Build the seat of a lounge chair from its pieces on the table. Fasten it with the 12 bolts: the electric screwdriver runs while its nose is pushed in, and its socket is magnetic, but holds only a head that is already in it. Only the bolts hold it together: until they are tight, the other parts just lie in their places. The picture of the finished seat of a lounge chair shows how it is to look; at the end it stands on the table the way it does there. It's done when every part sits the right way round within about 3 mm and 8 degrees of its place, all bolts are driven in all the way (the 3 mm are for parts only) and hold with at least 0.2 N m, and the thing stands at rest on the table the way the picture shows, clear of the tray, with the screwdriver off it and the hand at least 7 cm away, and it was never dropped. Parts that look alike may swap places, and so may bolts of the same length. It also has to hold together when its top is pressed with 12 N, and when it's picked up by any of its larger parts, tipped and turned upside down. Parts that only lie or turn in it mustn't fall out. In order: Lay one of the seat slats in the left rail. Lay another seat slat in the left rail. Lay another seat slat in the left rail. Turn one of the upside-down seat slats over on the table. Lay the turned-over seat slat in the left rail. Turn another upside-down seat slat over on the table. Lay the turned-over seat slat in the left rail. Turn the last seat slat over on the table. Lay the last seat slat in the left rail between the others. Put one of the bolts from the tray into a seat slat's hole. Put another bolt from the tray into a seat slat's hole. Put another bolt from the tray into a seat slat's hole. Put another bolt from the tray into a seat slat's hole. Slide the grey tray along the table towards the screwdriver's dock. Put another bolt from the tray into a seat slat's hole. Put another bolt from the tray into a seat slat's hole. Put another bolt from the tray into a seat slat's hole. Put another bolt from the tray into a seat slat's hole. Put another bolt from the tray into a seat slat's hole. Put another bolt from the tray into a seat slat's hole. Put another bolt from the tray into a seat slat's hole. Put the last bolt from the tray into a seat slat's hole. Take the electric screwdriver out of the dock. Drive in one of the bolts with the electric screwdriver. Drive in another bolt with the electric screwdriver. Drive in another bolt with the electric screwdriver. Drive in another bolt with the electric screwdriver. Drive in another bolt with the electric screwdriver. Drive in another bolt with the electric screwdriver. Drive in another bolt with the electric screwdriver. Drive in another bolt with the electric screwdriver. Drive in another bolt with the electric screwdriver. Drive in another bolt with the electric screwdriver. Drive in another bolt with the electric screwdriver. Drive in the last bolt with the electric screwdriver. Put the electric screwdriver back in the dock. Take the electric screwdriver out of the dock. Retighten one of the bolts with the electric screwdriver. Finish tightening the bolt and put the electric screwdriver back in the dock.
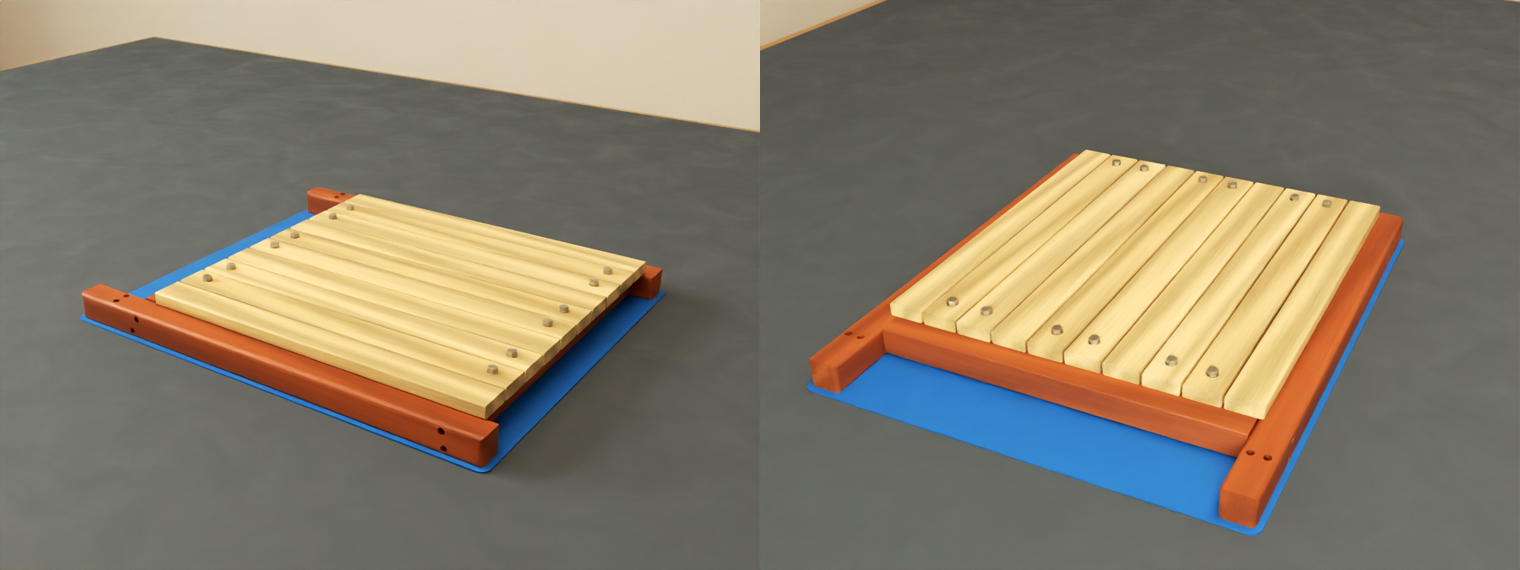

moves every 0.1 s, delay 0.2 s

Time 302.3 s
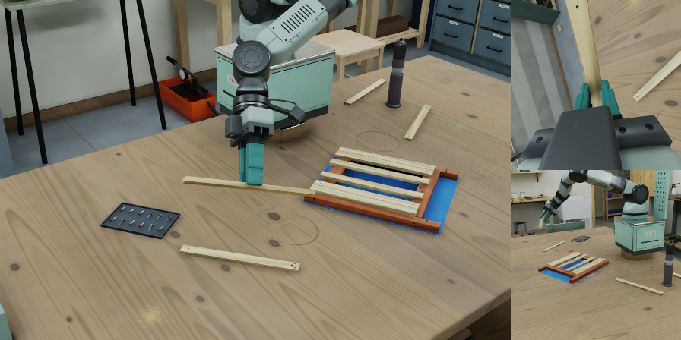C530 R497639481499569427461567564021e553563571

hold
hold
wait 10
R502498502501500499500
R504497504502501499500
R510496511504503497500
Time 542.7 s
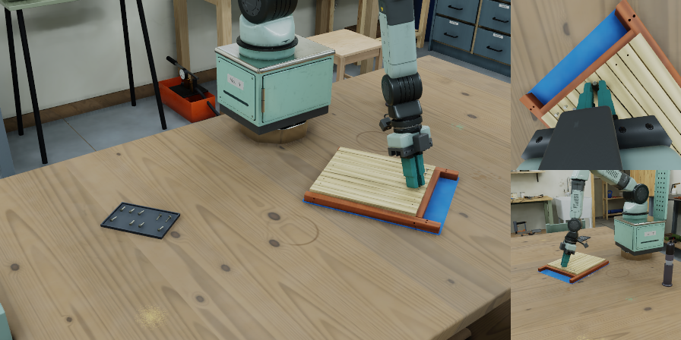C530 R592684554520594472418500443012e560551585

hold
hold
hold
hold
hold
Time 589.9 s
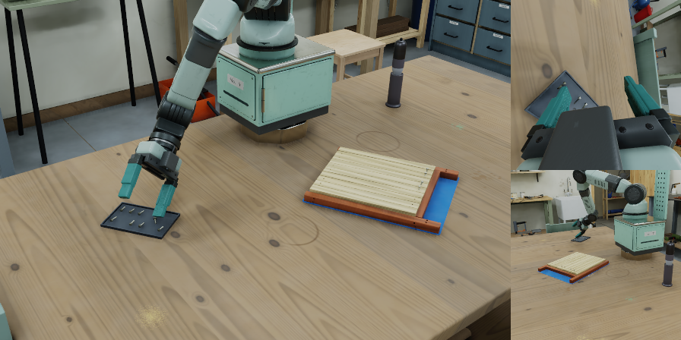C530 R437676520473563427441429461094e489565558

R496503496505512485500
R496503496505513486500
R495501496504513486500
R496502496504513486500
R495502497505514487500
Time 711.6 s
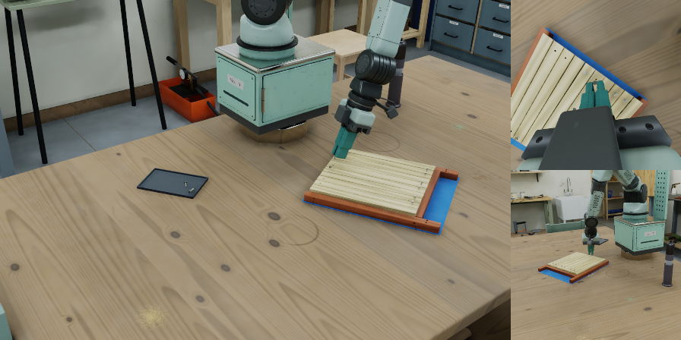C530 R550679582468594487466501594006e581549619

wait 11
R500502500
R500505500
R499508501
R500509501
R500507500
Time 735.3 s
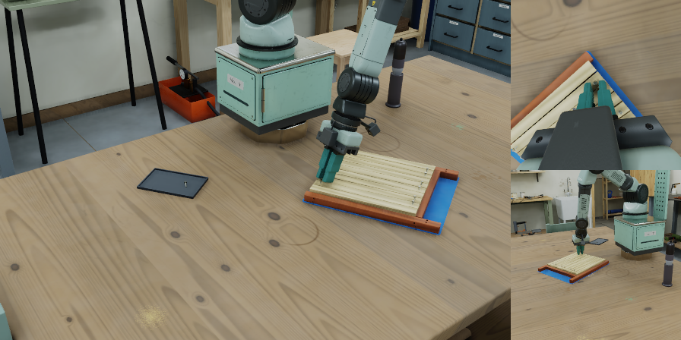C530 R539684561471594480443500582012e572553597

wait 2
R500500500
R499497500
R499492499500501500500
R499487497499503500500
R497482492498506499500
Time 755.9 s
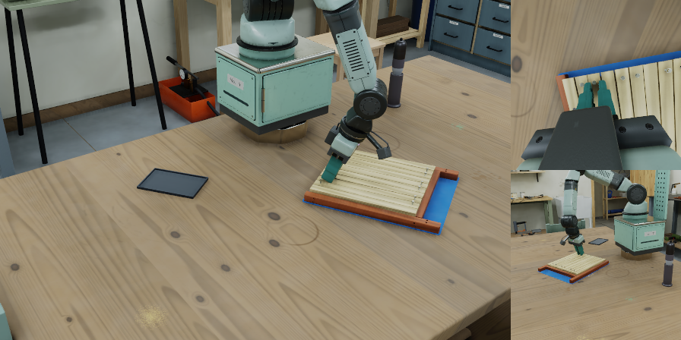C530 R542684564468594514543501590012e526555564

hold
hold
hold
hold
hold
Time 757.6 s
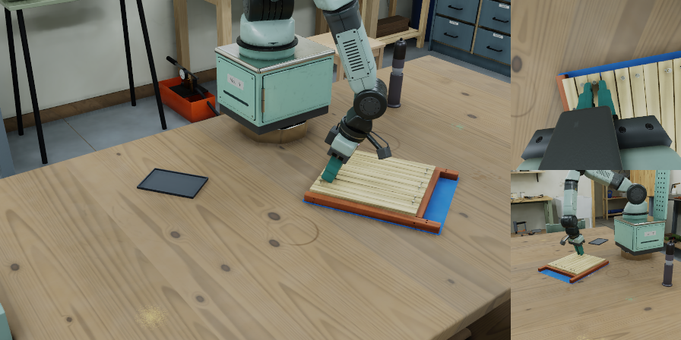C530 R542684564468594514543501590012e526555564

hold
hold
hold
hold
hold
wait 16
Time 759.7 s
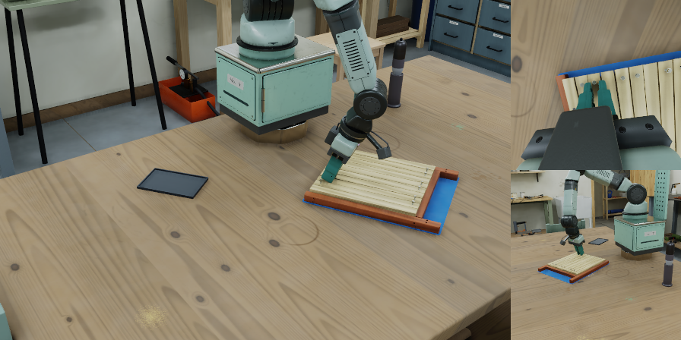C530 R542684564468594514543501590012e526555564

hold
hold
hold
hold
hold
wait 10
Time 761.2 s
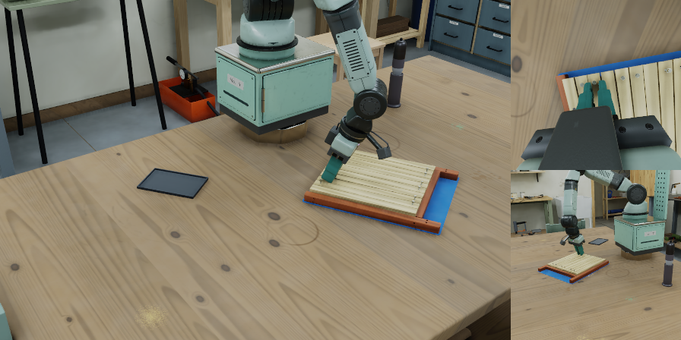C530 R542684564468594514543501590012e526555564

hold
hold
hold
hold
hold
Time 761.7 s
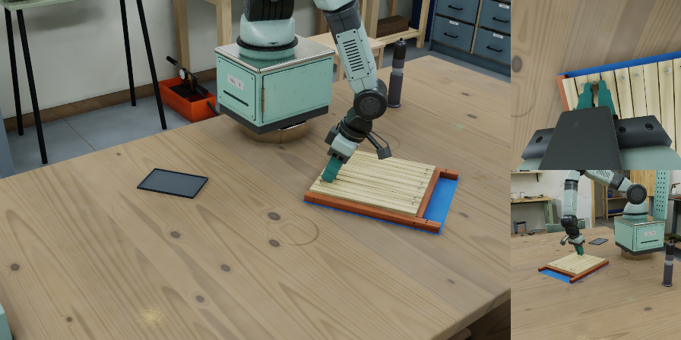C530 R542684564468594514543501590012e526555564

hold
hold
hold
hold
hold
hold
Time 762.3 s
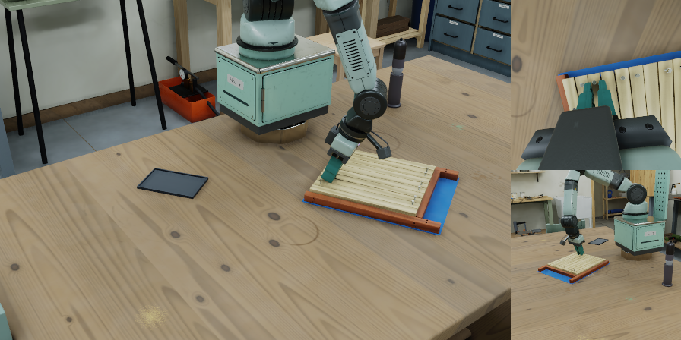C530 R542684564468594514543501590012e526555564

hold
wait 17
R499499499
R500495500500500500500
R502490501500499500500
R506484505501497500500
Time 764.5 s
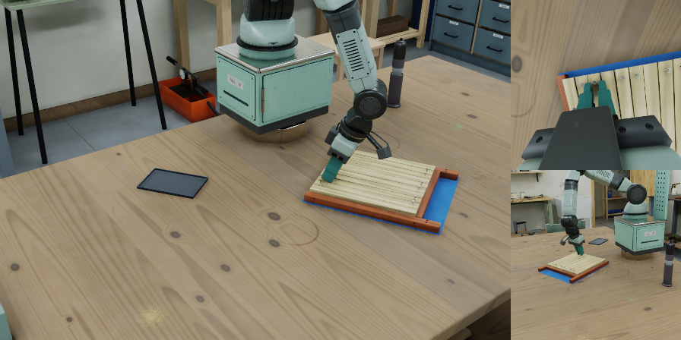C530 R541684564468594514543501590012e526555564

R512480511502494499500
R519476518503491498540
R527475525504487497540
R532475532504485496540
R533476536504485496538
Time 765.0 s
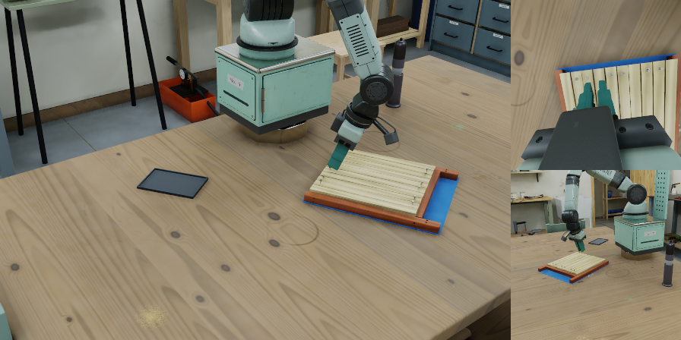C530 R548674569469594514534498594013e527547569

R533478539504485495500
R534478541504484495500
R532479542503485495500
R531480544503484494500
R530481545503484494500
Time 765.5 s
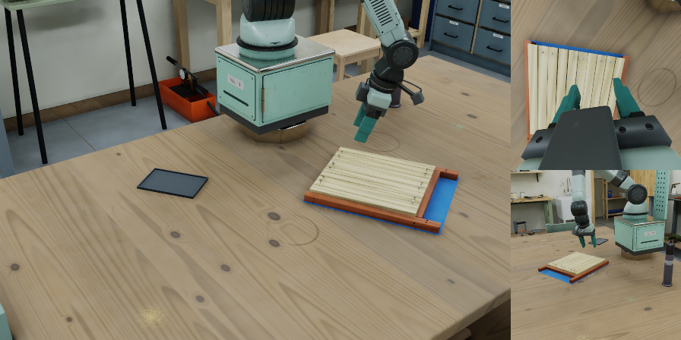C530 R565662588473596511506490599058e534539578

R529480548503484495500
R527481547502485495500e515494515
R527481549502484494500
R525483549502484495500
R524483550502483495500
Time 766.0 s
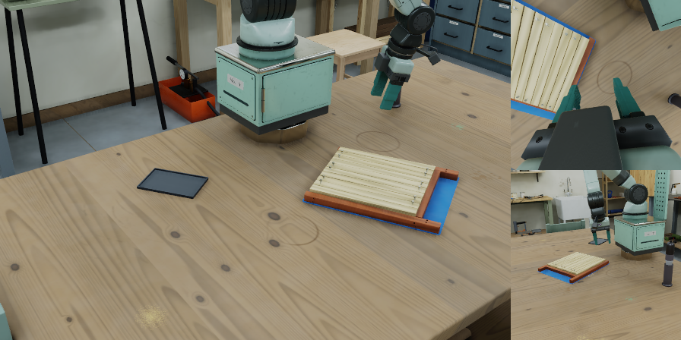C530 R580652612480598508476487596058e542534586

R524483551502483495500
R523482551502484495500
R522482553501483495500
R520484552501483495500
R518485552501484495500
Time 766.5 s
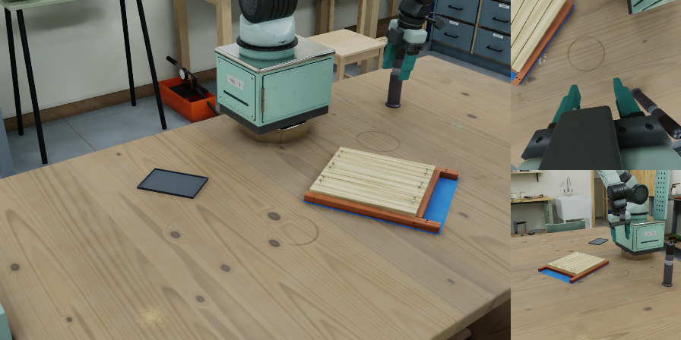C530 R593642638487599505448488585058e553532597

R516486552500484496500
R515487554500484496500
R513488552500484496500
R512489552500484495500
R509493548499484496500
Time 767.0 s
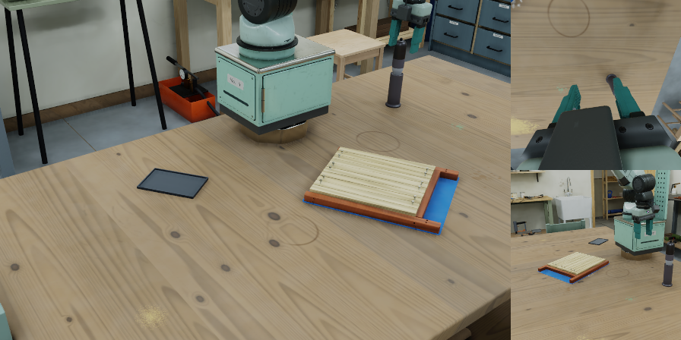C530 R602635665493600503425493566058e564533611

R506497544499485496500
R504501533499488497500
R502503524500492498500
R501504513500496499500
R500503507500498499500
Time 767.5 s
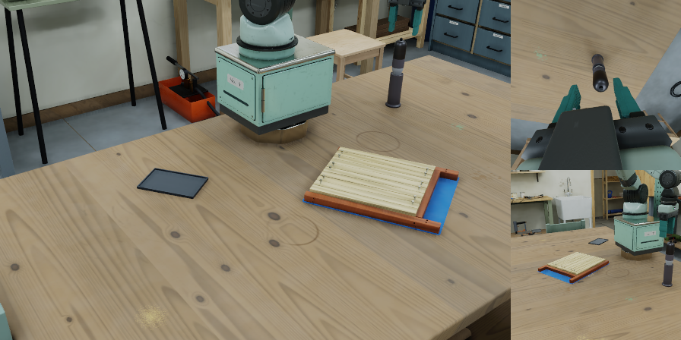C530 R606633686499600499410499545058e572536624

hold
hold
hold
hold
hold
hold
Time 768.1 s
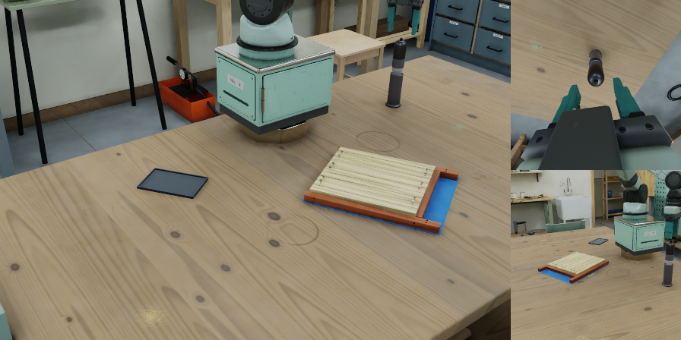C530 R606634689500600500409500542058e573537625

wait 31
R500502500
R500506500
R500513500
R500521500
R500528500
R500531501
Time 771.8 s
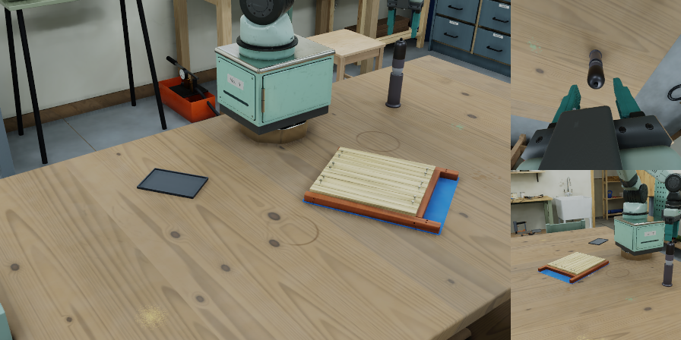C530 R606639689500600499409500542058e575539626

R500530500500500500490
R500528500
R500524500
R500519500
R500514499
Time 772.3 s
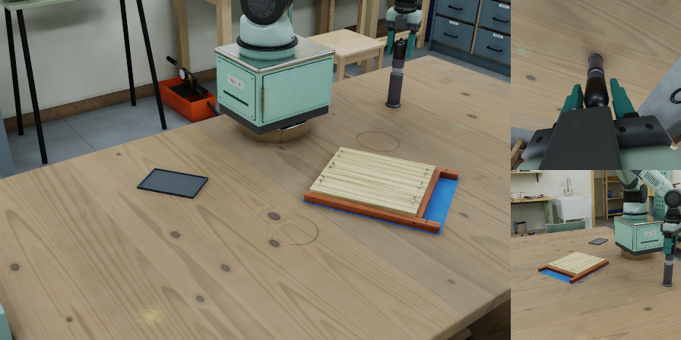C530 R606654689500600499409500542048e581546629

R500509499
R500504500
hold
hold
R500500500501500500460
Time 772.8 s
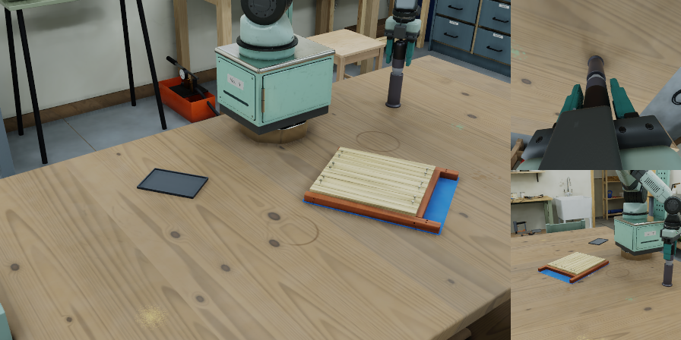C530 R606658689500600499409500542048e583548630

R500500500501500500460
R500500500500500500460
R500500500500500500490
R500500500500500500490
R500500500500500500490
hold
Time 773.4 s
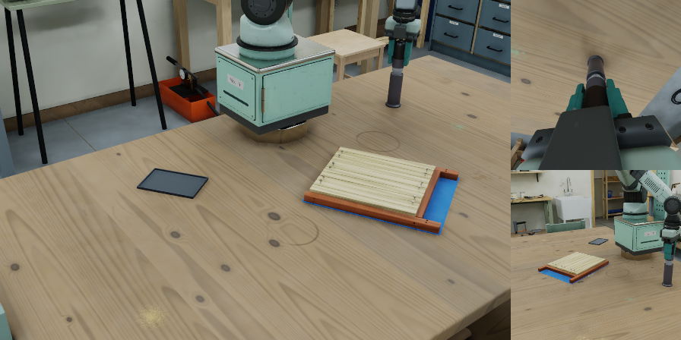C530 R606658689500600500409500542036e583548629

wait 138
R500499500
R499496500
R499491500
R500482500
R501473500
R501465500
R500461500
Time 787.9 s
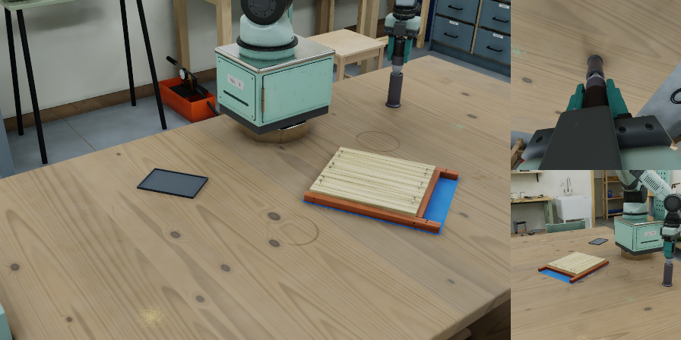C530 R606655689500600500409500542036e582546629

R501460500
R501461498
R500465491
R497469483
R494479472
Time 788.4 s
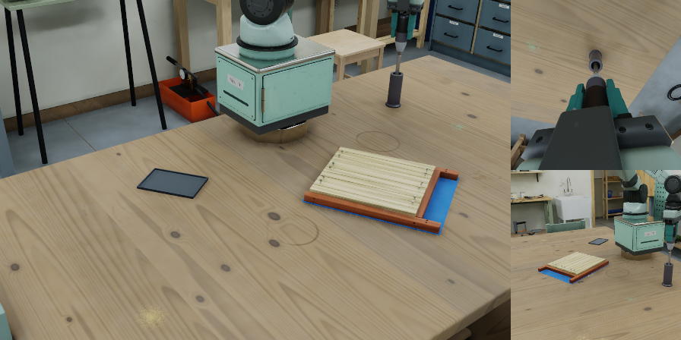C530 R606634688500600500409500542036e572535624

R492486462
R487493452
R484498449500498500500
R481502447500496501500
R478504447500495501500
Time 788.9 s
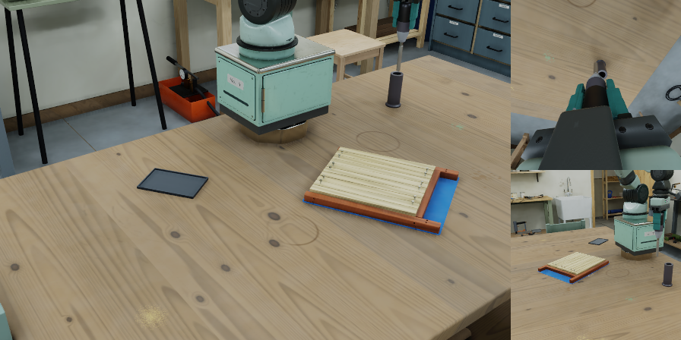C530 R602626670500600500409500542036e557528610

R476505448500494501500
R475505450500492500500
R474506449500491500500
R472508449500491501500
R472509451500491501500
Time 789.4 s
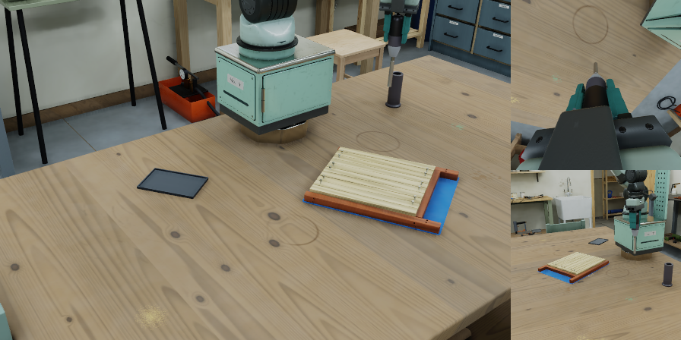C530 R591628646500600501406500533036e542526597

R471509452500491501500
R470509453500491500500
R469510454500491500500e454514475
R469512456500491501500
R467514456500491501500
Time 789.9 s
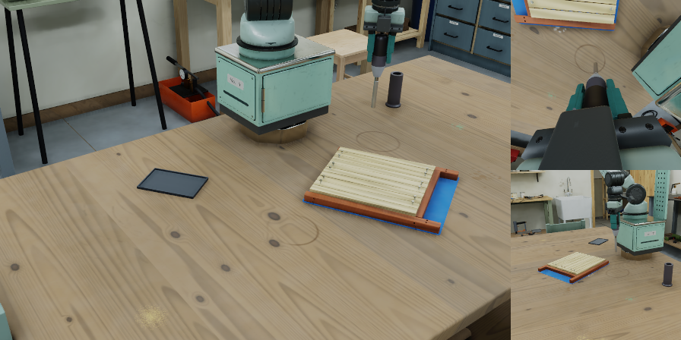C530 R574633619499600502401499515036e515531580

R469516461500492501500
R473517467500493500500
R478518474500494500500
R484517483500496501500
R491515490500498501500
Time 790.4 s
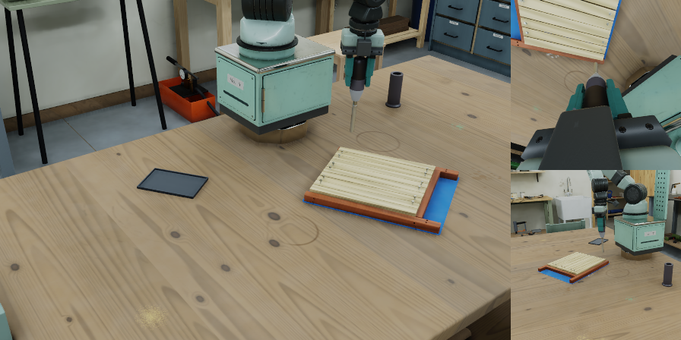C530 R558642599499600502400499501036e495539573

R496512495
R498508499
R499505500
hold
hold
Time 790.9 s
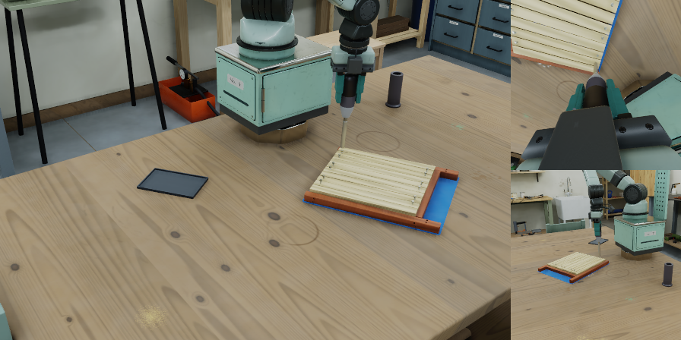C530 R555648596498600502400498498036e494542570

hold
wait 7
R500500500
R500503500
R500505500
R500505501
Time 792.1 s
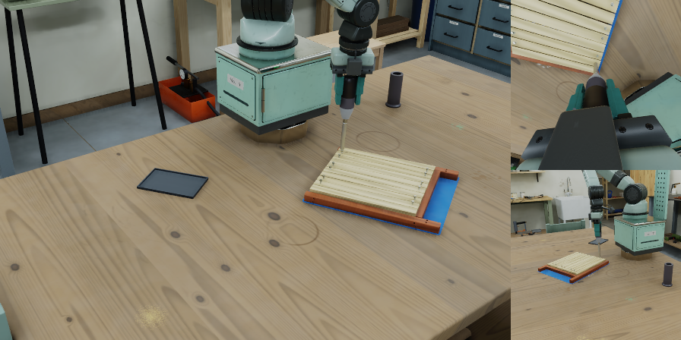C530 R555649596498600502400498498036e495542570

R500503501
hold
R500502501
R500503501
hold
